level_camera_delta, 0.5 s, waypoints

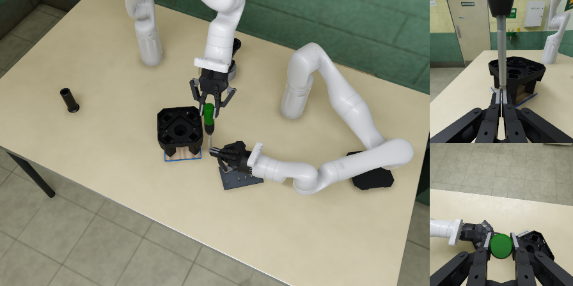R -12 864 641, -15 86 -48, -95 1 30, 31. L 10 1095 629, -88 20 42, 43 1 90, 2. Camera 1987, 0 85 52, 100 -1 0

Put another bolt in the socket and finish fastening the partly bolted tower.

R500499500500500500469 L500494502500500500498
